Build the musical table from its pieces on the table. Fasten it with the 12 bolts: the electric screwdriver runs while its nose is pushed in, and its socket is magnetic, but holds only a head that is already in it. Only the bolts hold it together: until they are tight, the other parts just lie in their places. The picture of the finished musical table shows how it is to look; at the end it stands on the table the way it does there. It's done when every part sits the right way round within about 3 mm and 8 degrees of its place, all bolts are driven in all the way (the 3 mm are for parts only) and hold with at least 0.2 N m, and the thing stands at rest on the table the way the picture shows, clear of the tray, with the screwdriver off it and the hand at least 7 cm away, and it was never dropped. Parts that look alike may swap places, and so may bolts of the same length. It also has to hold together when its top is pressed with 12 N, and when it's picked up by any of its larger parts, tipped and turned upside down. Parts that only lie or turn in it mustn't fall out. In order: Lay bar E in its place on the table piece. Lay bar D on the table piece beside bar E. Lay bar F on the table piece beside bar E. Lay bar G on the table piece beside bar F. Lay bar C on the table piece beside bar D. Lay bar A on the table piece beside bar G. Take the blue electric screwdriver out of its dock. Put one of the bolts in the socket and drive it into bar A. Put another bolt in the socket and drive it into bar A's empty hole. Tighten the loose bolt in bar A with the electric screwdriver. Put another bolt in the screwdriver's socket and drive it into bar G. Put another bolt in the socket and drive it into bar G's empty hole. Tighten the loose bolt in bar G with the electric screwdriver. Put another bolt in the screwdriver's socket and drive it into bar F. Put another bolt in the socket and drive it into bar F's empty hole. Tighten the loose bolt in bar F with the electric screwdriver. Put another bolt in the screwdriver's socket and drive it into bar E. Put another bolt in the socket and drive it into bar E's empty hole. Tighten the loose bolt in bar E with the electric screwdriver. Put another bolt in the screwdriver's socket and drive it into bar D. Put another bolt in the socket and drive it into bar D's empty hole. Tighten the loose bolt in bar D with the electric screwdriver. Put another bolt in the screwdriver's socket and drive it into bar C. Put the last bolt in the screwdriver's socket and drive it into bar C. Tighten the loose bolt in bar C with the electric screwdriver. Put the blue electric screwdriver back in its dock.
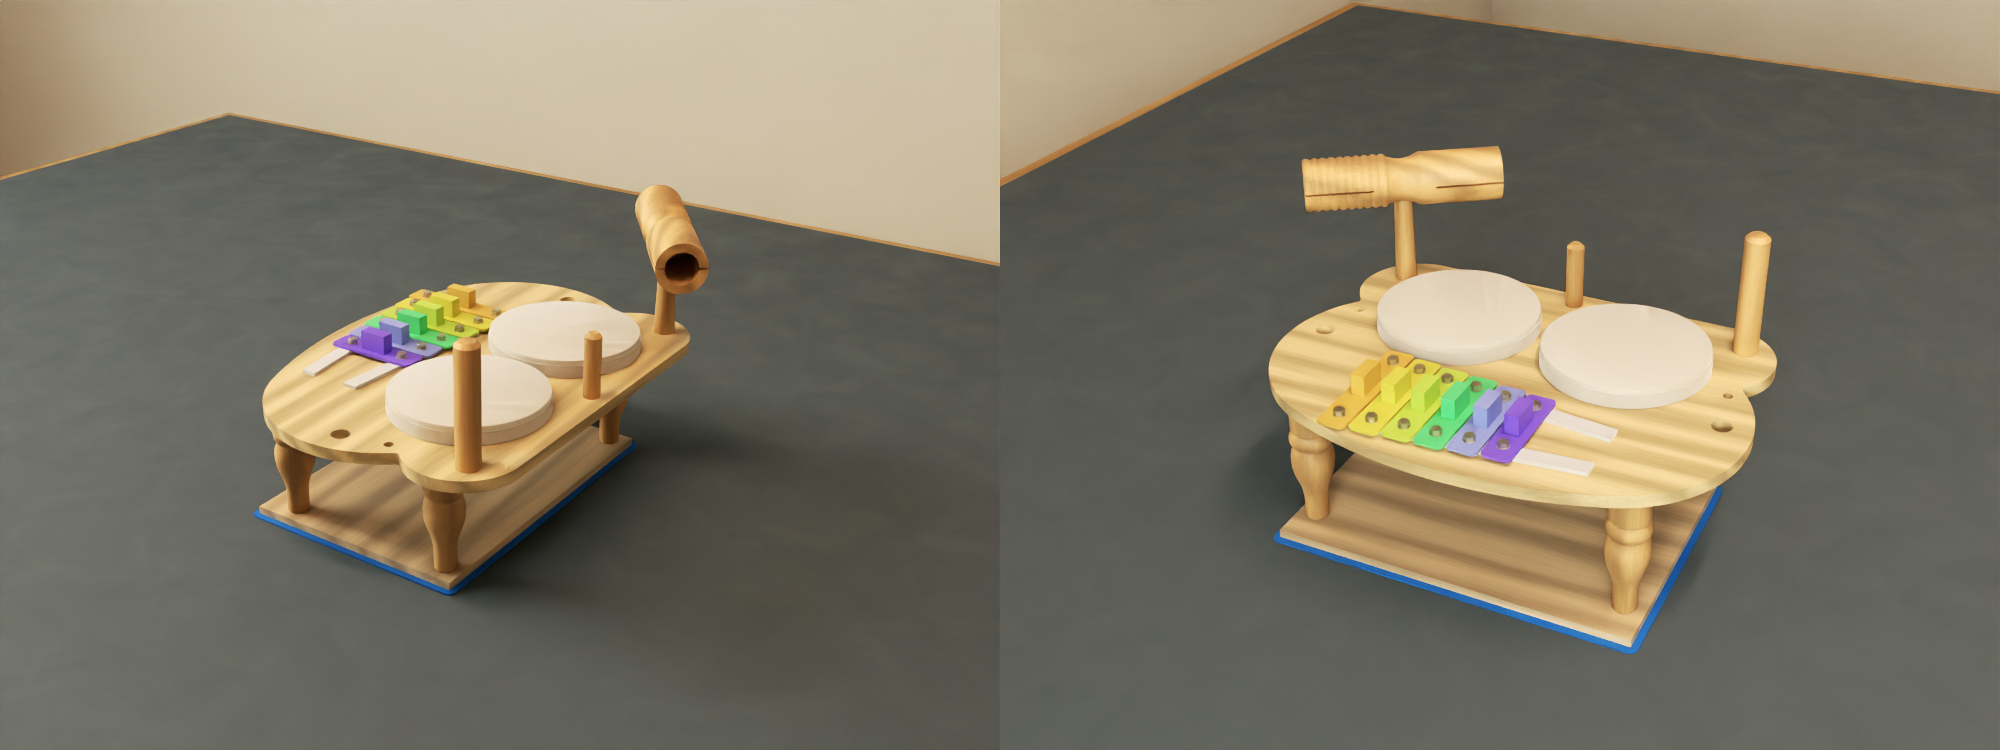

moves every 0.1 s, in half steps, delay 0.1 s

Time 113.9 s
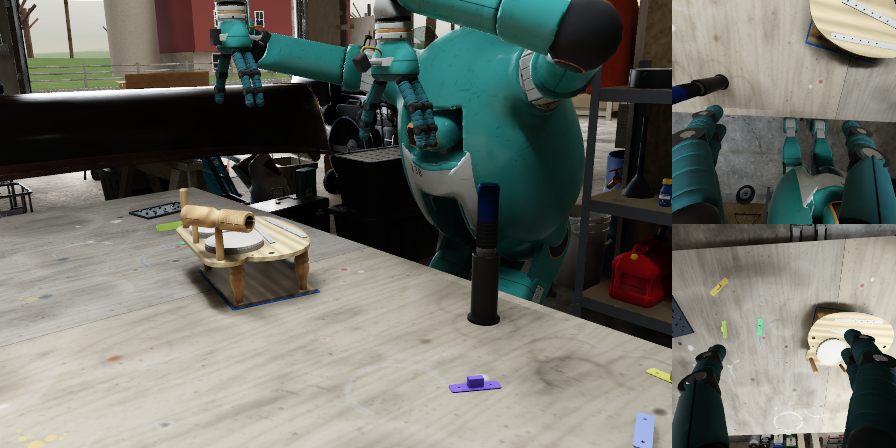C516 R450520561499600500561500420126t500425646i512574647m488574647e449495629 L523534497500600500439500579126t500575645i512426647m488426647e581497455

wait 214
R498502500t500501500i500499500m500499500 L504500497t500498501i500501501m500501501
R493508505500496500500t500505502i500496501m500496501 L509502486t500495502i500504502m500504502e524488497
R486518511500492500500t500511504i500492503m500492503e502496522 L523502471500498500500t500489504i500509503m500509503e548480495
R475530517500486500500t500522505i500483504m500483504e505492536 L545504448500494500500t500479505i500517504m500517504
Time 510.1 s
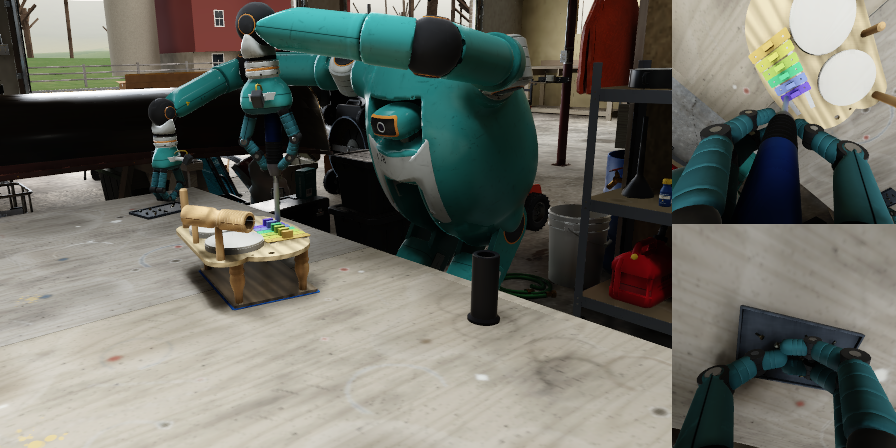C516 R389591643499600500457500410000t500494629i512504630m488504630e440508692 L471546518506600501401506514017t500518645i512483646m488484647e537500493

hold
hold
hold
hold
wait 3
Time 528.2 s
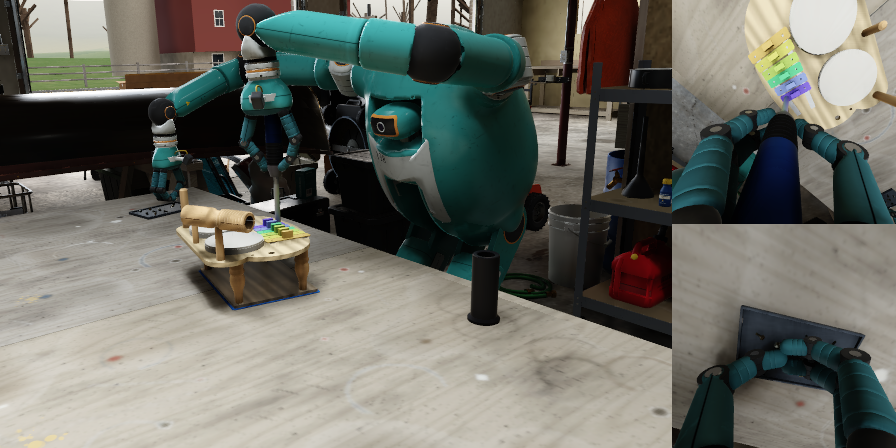C516 R389592643499600501457500410000t500494629i512504630m488504630e440508691 L471547518506600500401506514017t500518645i512483646m488484647e537502493

hold
hold
hold
hold
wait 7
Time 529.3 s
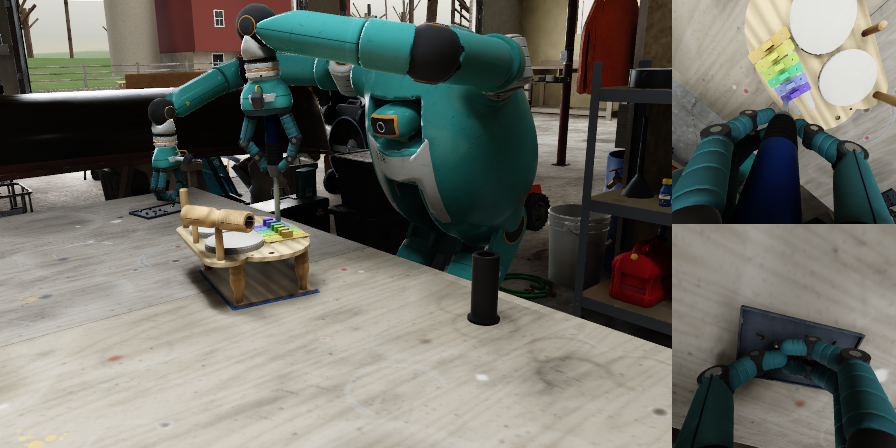C516 R389592643499600501457500410000t500494629i512504630m488504630e440508691 L471547518506600500401506514017t500518645i512483646m488484647e537502493

hold
hold
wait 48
L500500500
L500498500e500490500
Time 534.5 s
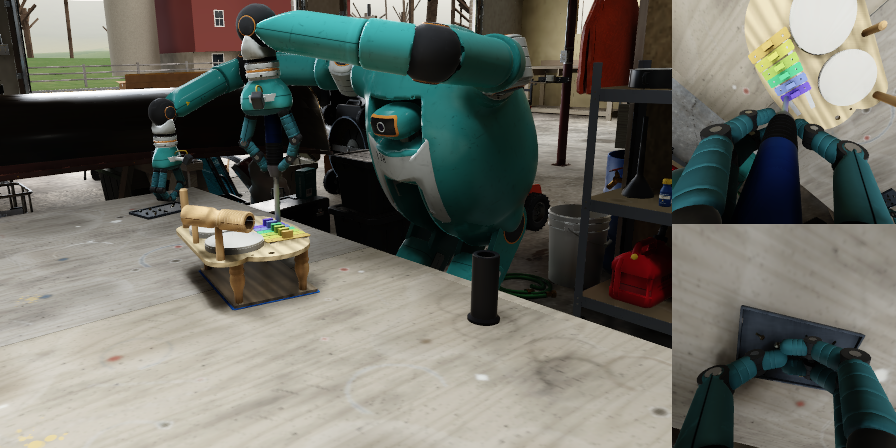C516 R389592643499600501457500410000t500494629i512504630m488504630e440508691 L471547518506600500401506514017t500518645i512483646m488484647e537502493

L502496502
L502490502e502480502
L503484504
L503478505
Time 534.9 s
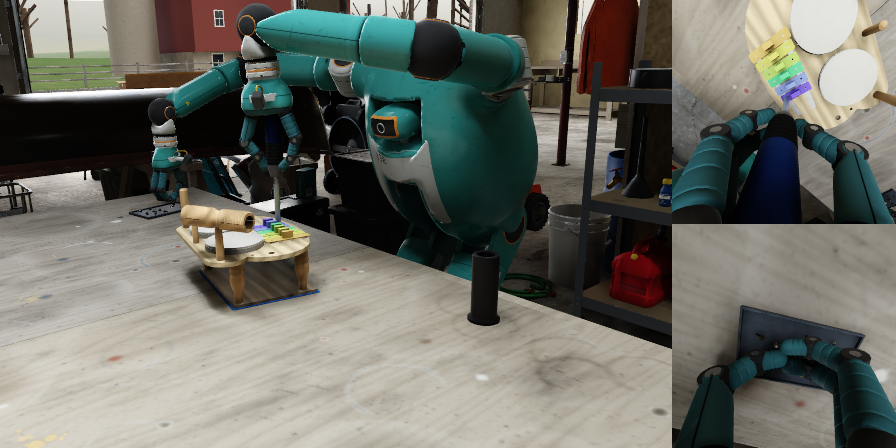C516 R389591643499600500457500410000t500494629i512504630m488504630e440508692 L472546518506600500401506514017t500518645i512483646m488484647e538498493

L501486506500502498500
L497486507
L499492504
hold
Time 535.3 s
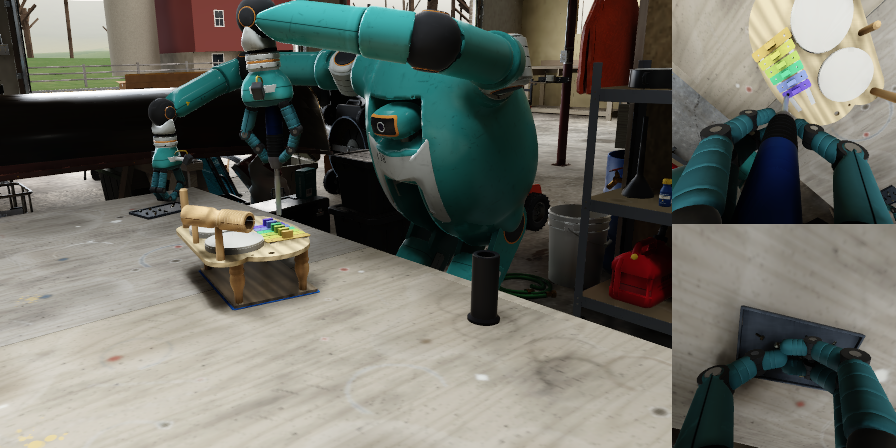C516 R389592643499600501457500410000t500494629i512504630m488504630e440508691 L472543519507600500401507515017t500518645i512483646m488484647e537497494

L500498500
hold
L500498502502500500500
hold
hold
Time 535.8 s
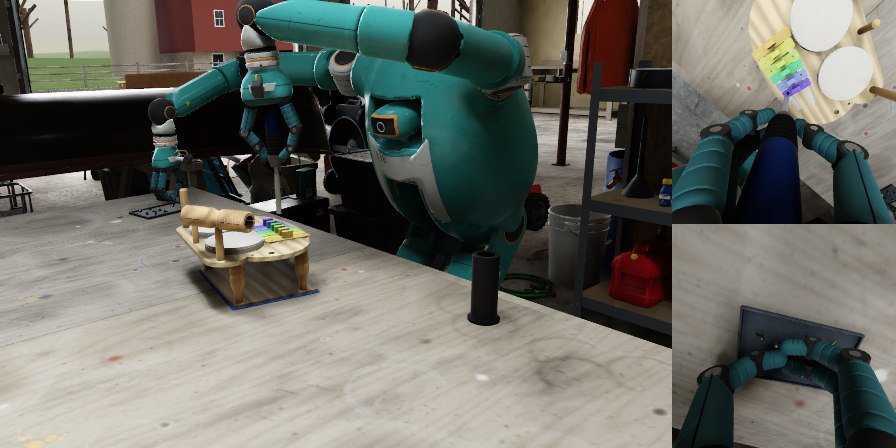C516 R389592643499600501457500410000t500494629i512504630m488504630e440508691 L472543519507600501401507515017t500518645i512483646m488484647e537497494

hold
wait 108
R500498500498498500500 L500496500
R504488497498494498500 L500490500500500502500
R509480492497482496500 L498482502503500504500
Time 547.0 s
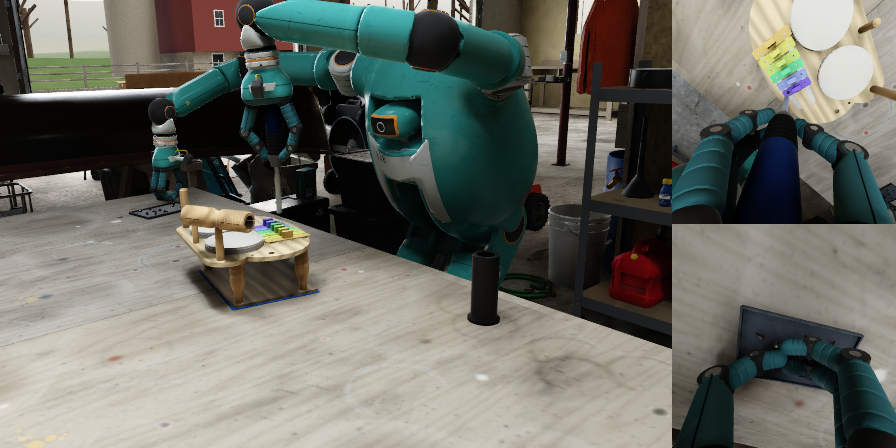C516 R389590643500600499460499408000t500494629i512504630m488504630e440507692 L472542519506600501401506515017t500518645i512483646m488484647e537497494

R517478482493460495500 L496476511507500507500
R523480473486440493500 L492478522510500510500
R530482466482426491500 L489484535512500510500
R531484461478418492500 L486490544512500510500
